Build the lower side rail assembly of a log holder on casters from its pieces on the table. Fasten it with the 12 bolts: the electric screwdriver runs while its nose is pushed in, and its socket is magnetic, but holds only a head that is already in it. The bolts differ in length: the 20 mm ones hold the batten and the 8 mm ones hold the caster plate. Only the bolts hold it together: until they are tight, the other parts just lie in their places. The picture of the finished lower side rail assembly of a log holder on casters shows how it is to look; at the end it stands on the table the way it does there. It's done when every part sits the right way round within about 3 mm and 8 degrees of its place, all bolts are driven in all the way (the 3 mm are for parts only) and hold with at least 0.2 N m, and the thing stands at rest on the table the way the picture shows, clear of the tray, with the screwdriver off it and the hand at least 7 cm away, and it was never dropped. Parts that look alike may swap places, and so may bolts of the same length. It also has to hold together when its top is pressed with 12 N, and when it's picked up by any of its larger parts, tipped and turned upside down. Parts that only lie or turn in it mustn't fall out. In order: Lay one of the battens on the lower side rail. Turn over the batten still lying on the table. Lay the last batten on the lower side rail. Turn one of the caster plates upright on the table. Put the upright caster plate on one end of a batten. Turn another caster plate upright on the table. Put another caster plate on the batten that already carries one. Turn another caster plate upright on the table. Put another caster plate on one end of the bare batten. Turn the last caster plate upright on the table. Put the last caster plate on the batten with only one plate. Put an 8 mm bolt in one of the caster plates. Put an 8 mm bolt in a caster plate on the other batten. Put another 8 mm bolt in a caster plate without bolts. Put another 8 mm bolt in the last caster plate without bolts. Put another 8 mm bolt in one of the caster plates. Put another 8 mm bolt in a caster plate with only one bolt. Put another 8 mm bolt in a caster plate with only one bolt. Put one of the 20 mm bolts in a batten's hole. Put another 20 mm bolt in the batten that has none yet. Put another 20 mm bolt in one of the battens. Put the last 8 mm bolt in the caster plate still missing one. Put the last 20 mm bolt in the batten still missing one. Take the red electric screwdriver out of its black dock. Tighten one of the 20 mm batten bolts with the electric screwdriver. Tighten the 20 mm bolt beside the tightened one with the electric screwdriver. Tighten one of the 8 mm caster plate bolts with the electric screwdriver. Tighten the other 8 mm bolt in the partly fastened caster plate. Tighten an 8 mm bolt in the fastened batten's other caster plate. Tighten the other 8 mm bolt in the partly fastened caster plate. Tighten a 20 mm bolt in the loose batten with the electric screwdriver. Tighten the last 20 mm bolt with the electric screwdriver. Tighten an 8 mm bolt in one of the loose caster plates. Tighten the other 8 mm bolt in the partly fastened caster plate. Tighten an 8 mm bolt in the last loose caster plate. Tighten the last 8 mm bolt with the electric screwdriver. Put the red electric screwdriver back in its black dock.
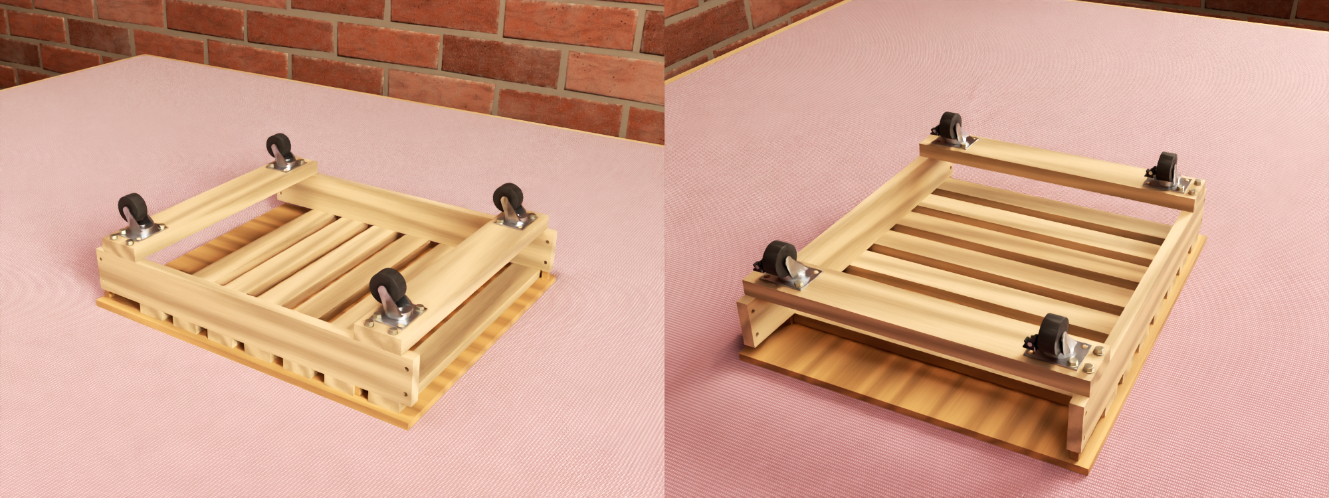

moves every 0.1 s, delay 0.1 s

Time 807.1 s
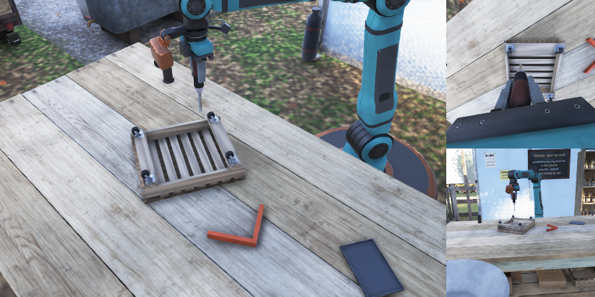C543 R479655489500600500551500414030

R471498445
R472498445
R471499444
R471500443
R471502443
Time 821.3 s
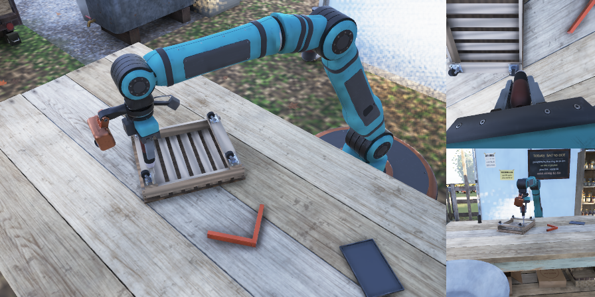C543 R451676436500600500551500414030

hold
hold
hold
hold
hold
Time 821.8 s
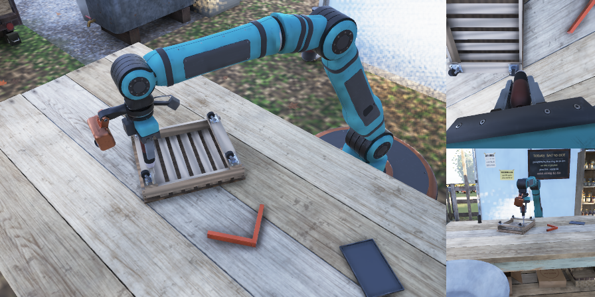C543 R451676436500600500551500414030

hold
hold
hold
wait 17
R501502500
R501499501
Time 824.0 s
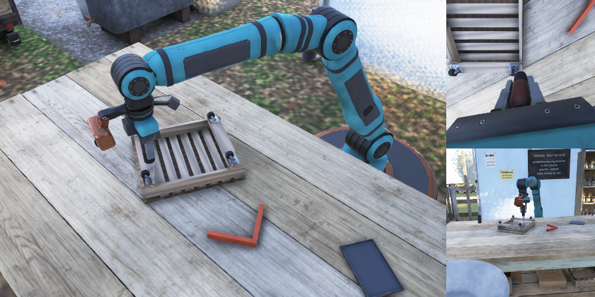C543 R451676436500600500551500414030

R501495501
R501489501
R501480500
R500470500
R495471498
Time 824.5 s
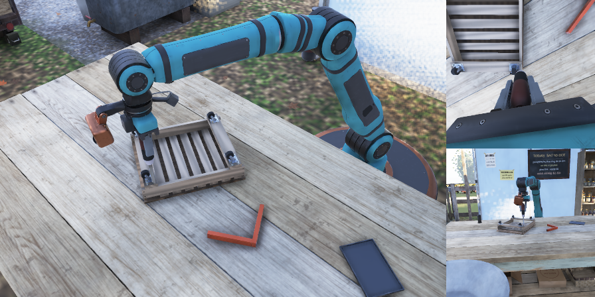C543 R450670436500600500551500414030

R487481496
R486495496
R490503497
R497506499
R500506499
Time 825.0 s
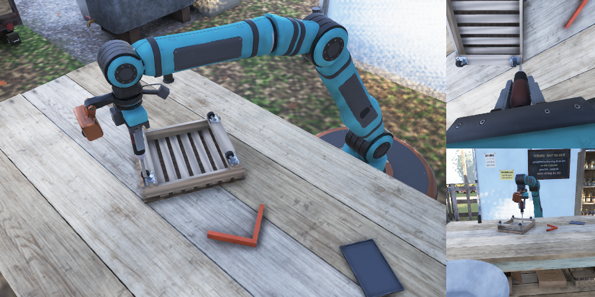C543 R445668435500600500551500414030

R501505500
R501503499
R501501500
R502500500
R502500500
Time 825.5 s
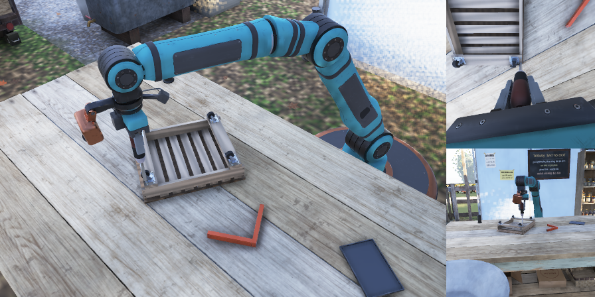C543 R445670435500600500551500414030

hold
hold
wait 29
R502499500
R503501501
R503501501
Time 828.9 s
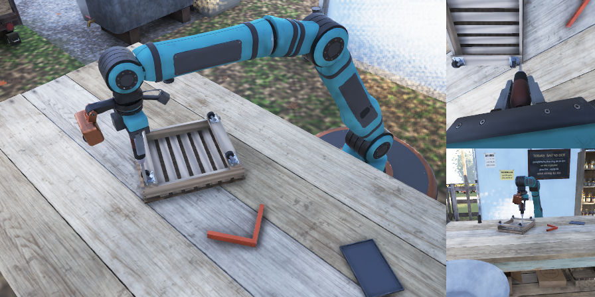C543 R445671435500600500551500414030

R503501500
R502500500
R502500500
R502499500
R502499500
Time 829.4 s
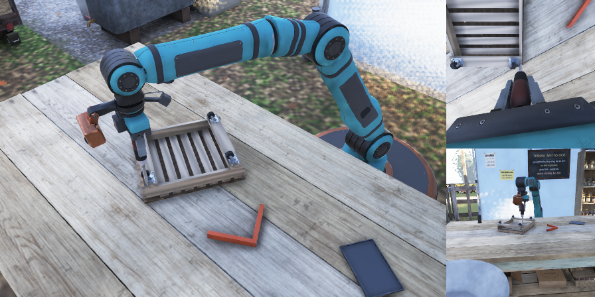C543 R446672435500600500551500414030

R501500500
R501500500
R501500500
hold
R501500500
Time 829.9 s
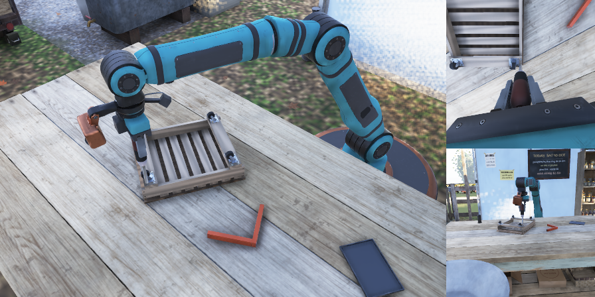C543 R446673435500600500551500414030

hold
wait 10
R502501500
R502502500
R501503500
hold
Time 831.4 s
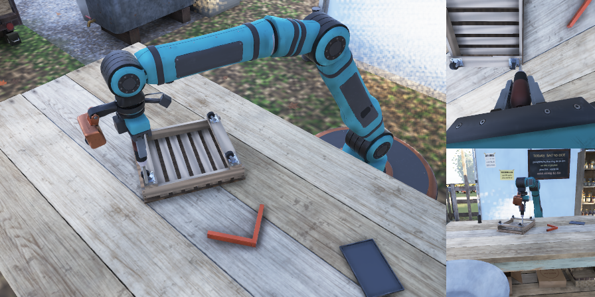C543 R446673435500600500551500414030

hold
R501502500
R502503500
hold
R501503500
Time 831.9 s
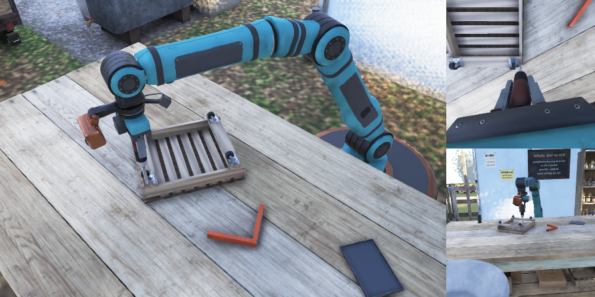C543 R446674435500600500551500414030

hold
R501502500
R501503500
hold
R501503500
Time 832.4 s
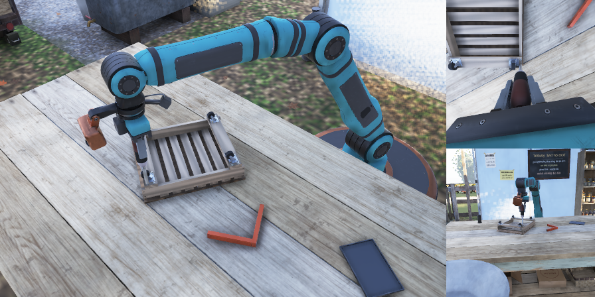C543 R446674435500600500551500414030

R501503500
hold
R501503500
hold
hold
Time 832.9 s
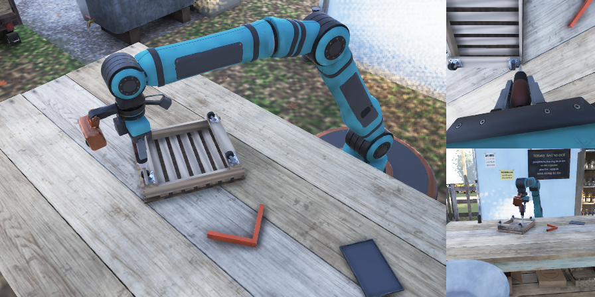C543 R446675435500600500551500414030

R501503500
hold
R501503500
hold
R501503500
